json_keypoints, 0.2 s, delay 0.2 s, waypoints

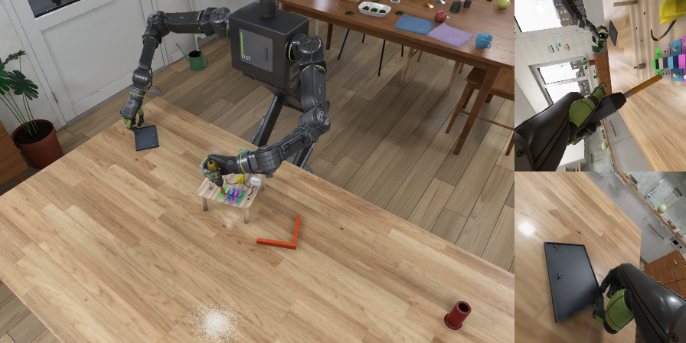R 487 -372 773, 0 0 -100, 100 10 0, 1, tips 17 36 107, 18 59 108, 6 43 74, -10 40 66, -21 39 59. L 703 251 991, 82 -27 -50, 27 96 -8, 0, tips 65 -96 79, 21 -31 73, 5 -28 61, -11 -28 56, -27 -35 65. Base. Camera 1253 895 1890, -55 -43 -71, -60 80 -2
{"right": {"points": [486.9, -372.0, 892.7, 476.6, -373.4, 772.8, 497.1, -371.4, 772.7], "thumb": [17.3, 35.5, 106.7], "index": [18.5, 59.0, 108.2], "middle": [6.0, 43.3, 74.1], "ring": [-9.5, 39.9, 66.0], "little": [-21.5, 39.2, 59.2]}, "left": {"points": [603.7, 283.1, 1050.5, 705.2, 260.1, 989.9, 699.8, 240.9, 991.4], "thumb": [65.1, -95.7, 79.0], "index": [20.9, -30.8, 73.4], "middle": [5.3, -28.2, 61.3], "ring": [-11.4, -27.5, 55.6], "little": [-27.2, -34.8, 64.8]}, "base": [0.0, 0.0, 0.000]}

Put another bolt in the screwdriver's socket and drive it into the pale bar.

{"right": {"points": [487.0, -373.1, 893.2, 476.6, -373.6, 773.2, 497.1, -371.5, 773.2], "thumb": [17.3, 35.6, 106.7], "index": [18.3, 58.3, 108.3], "middle": [6.7, 43.9, 72.7], "ring": [-9.5, 39.9, 66.1], "little": [-21.4, 39.2, 58.7]}, "left": {"points": [603.9, 281.8, 1048.3, 705.5, 259.2, 987.6, 700.1, 240.0, 989.1], "thumb": [63.5, -96.0, 79.5], "index": [21.3, -31.4, 69.8], "middle": [5.2, -29.6, 59.6], "ring": [-11.8, -28.5, 52.2], "little": [-27.3, -35.5, 63.0]}, "base": [0.0, -0.3, 0.000]}
